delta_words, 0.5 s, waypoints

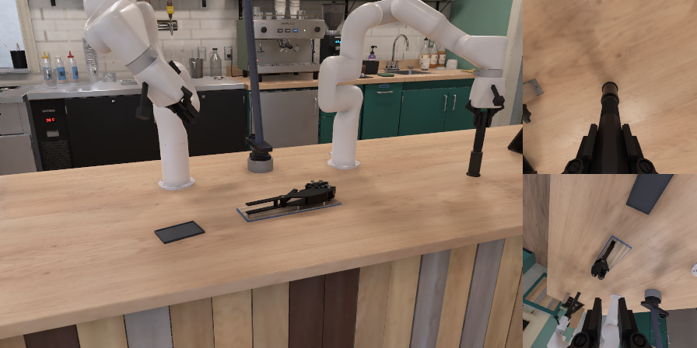R -187 189 1027, 54 80 26, -73 29 63, 19. L 778 303 1449, 0 100 0, -100 0 7, 28. Camera 1268, 0 32 95, 100 1 0

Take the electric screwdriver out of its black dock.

R tipaway 0 close 1 L up 34 tipaway 0 close 15
